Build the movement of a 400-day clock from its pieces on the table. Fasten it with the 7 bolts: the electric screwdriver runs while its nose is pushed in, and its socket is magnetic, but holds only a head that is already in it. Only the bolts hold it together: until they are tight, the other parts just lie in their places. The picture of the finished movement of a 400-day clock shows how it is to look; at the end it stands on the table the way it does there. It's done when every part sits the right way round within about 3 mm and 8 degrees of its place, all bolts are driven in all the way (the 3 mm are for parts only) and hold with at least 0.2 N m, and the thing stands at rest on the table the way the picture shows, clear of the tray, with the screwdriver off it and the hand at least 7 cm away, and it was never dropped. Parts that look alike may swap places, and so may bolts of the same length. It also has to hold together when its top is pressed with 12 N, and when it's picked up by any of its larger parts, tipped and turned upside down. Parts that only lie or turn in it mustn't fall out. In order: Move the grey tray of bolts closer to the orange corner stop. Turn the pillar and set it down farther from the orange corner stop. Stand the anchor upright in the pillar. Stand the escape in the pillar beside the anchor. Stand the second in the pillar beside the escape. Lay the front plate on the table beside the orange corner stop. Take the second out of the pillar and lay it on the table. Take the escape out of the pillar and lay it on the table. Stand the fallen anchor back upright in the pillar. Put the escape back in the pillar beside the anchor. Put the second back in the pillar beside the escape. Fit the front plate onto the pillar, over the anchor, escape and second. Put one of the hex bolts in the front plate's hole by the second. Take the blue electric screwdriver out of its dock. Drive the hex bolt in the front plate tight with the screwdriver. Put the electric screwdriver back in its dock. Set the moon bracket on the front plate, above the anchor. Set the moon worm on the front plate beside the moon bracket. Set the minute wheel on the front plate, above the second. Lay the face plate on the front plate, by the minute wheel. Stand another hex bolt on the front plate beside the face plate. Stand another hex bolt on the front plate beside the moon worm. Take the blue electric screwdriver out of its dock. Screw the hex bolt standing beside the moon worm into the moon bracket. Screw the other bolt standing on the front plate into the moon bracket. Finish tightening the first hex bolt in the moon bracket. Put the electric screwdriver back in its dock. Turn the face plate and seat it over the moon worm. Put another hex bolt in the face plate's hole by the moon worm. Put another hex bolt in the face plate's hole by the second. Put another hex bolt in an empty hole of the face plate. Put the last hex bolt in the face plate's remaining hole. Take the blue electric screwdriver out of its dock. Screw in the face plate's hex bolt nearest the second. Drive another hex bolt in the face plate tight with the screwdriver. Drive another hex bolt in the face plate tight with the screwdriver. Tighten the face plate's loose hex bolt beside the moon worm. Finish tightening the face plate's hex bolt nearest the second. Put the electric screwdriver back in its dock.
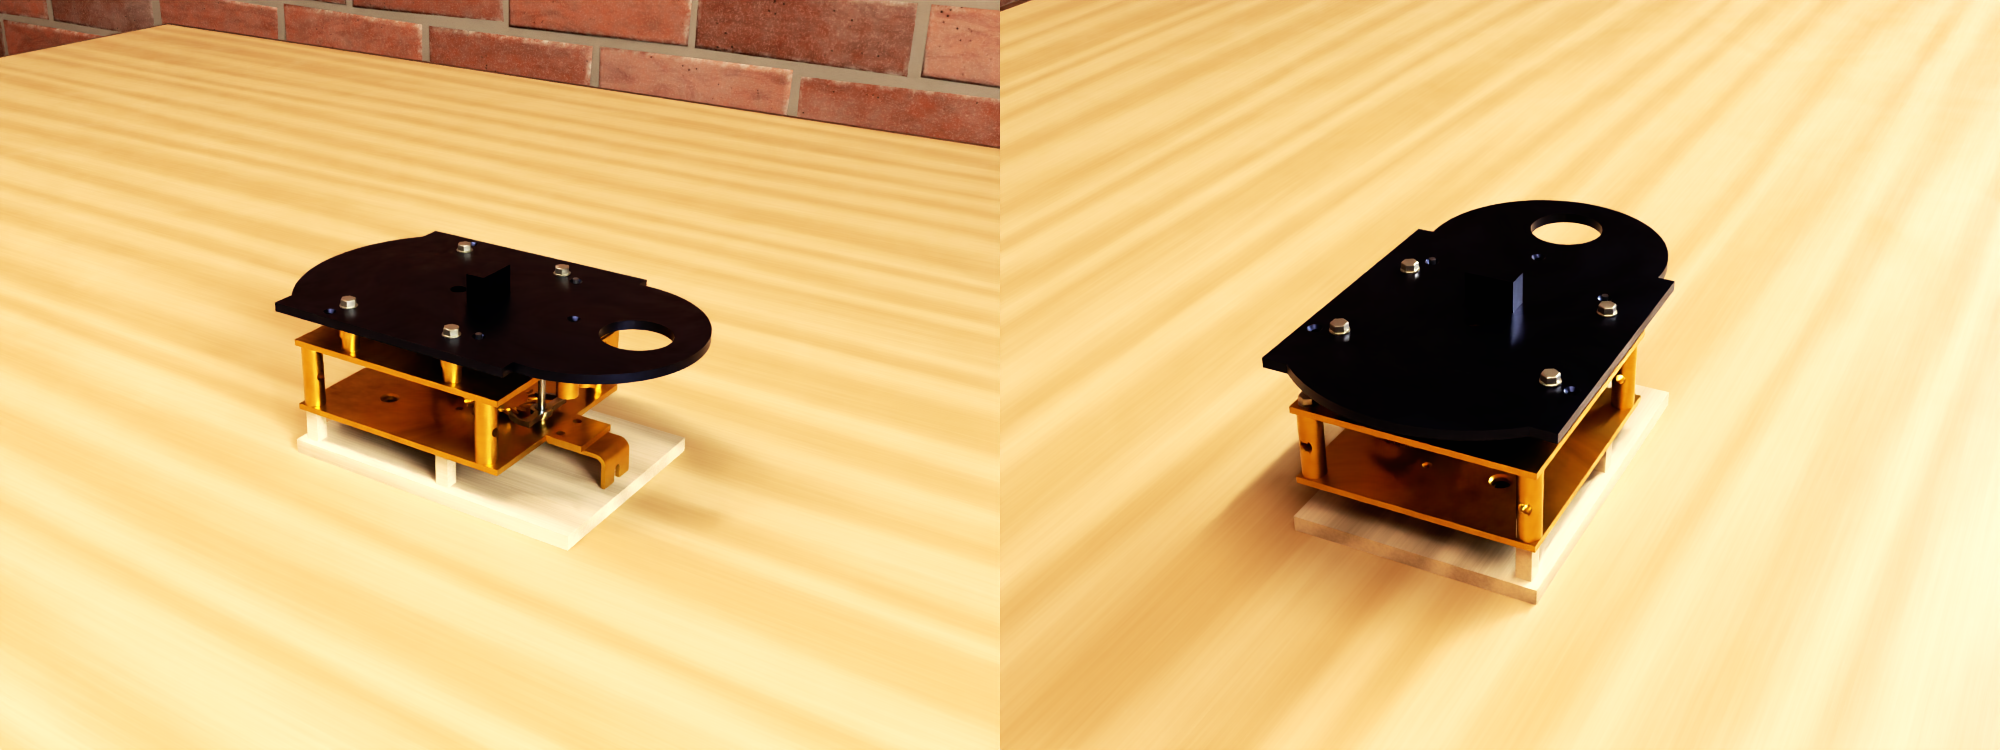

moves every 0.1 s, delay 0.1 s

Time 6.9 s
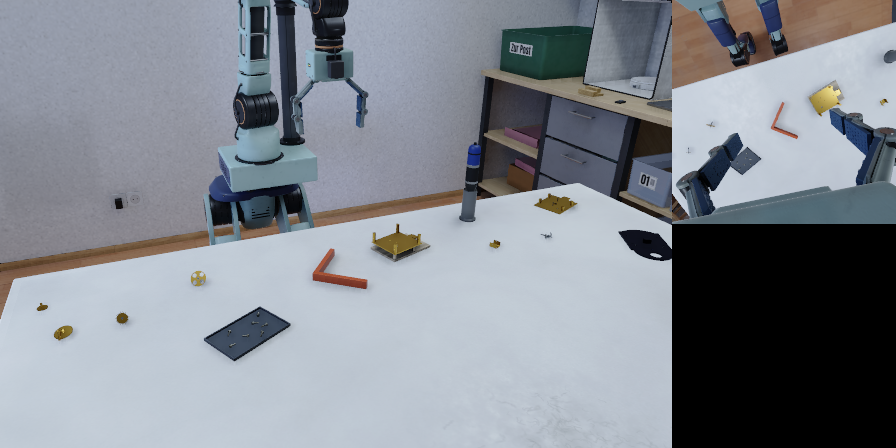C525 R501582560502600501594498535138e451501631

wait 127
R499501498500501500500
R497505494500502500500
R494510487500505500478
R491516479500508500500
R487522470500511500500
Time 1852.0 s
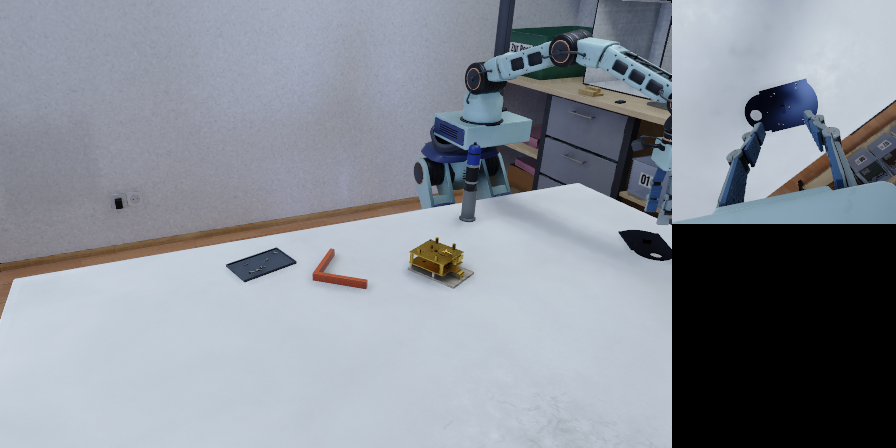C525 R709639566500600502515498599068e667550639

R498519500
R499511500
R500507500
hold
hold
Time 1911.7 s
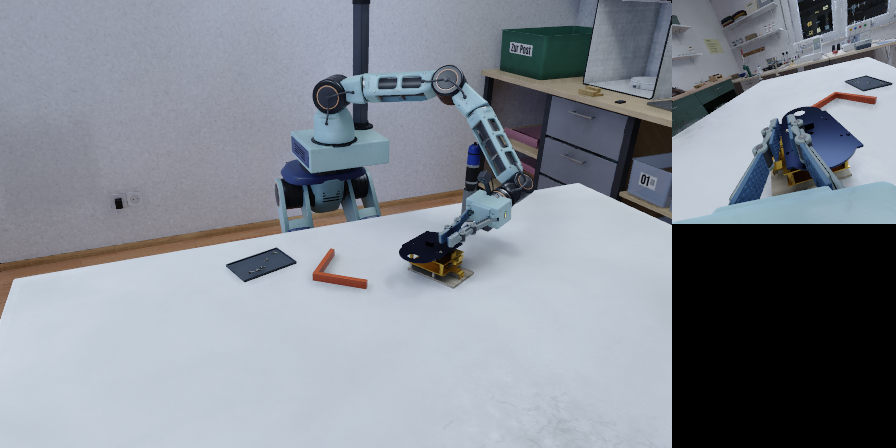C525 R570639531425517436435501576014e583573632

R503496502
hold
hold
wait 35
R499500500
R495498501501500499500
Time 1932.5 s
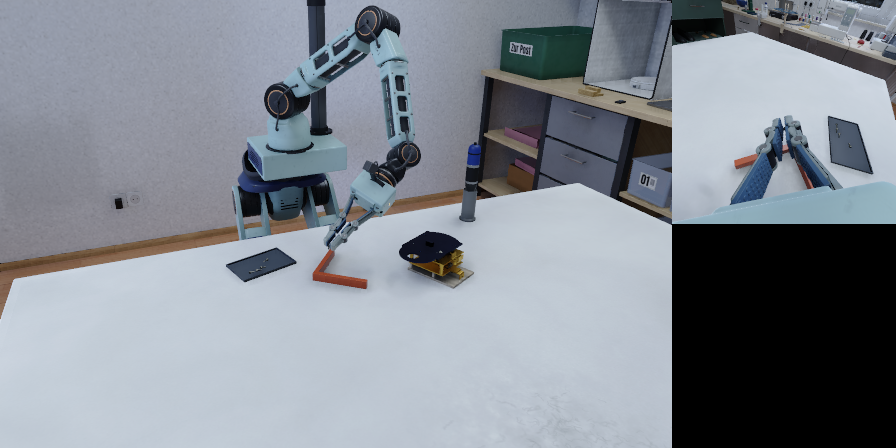C525 R504635521439547436421463549006e531533616

R549492502489487497500
R549493504489487496500
R549493507490487495500
R549493510491487495500
R547493511491487495500
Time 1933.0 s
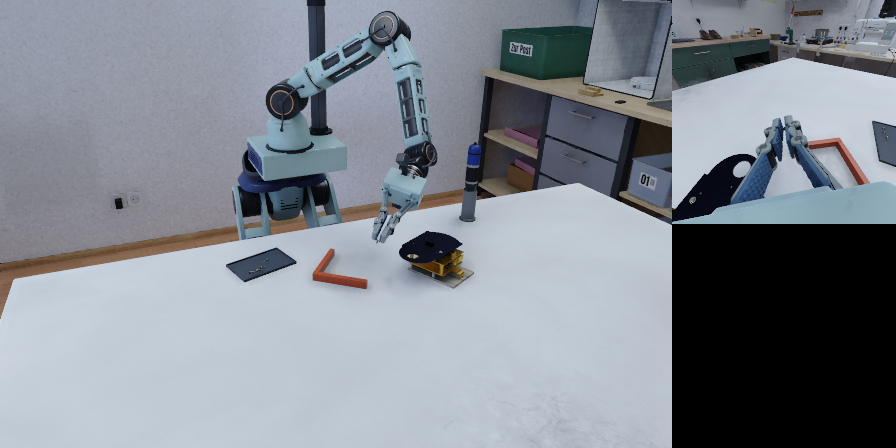C525 R531631523460534415409478534006e540537631

R547494513491487494500
R548494516492487494500e510508528
R548494519493486494500
R545495519494487493500
R539497517495489494500
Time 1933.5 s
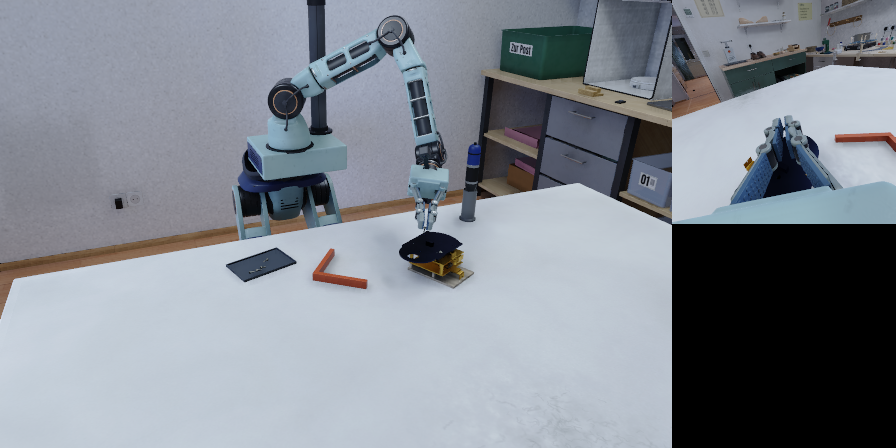C525 R556627531485524404401492513006e545541645

R530498513496491495500
R521498510497494497500
R511498506498496498500
R505500502
hold
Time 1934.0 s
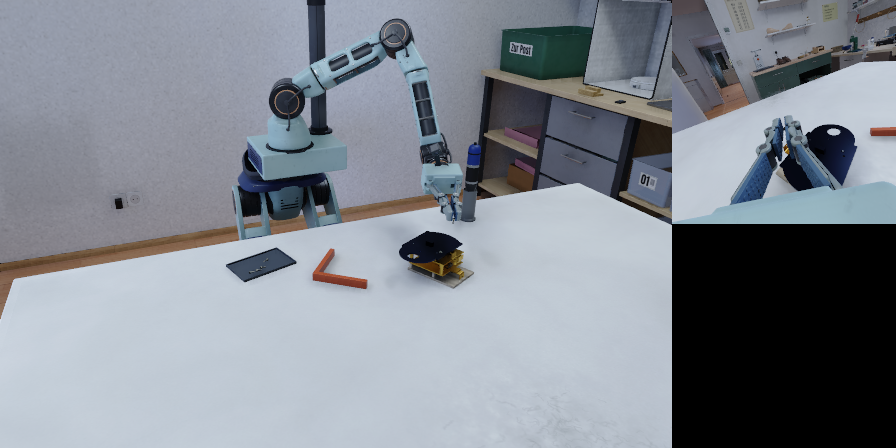C525 R571626538501517402400500499006e547543651

hold
hold
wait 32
R500501500
R500504501
R500510501
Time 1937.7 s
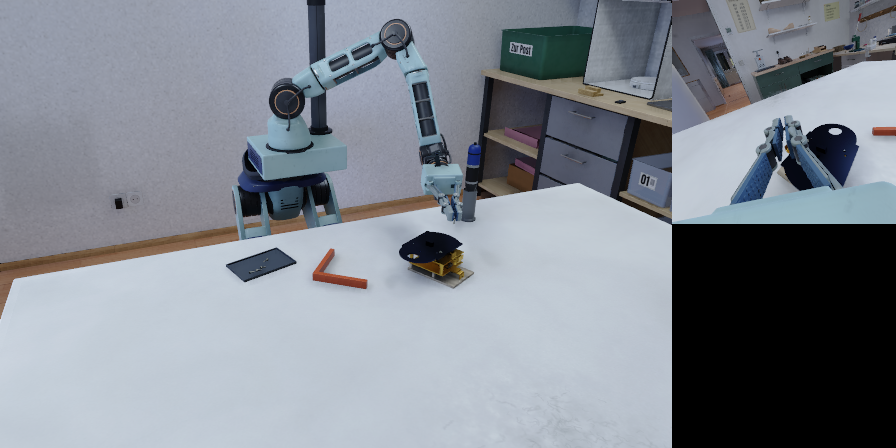C525 R571627538501517402400500499006e547544651

R500517501
R500521501
R500522501
R500518501501500500500
R500512501
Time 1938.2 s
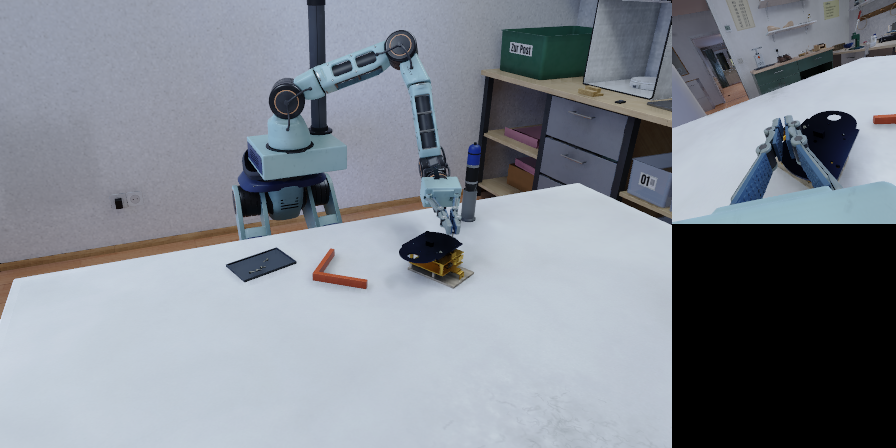C525 R571636538501517402400500499006e550551650

R500506500
hold
R500501500
hold
R500500500
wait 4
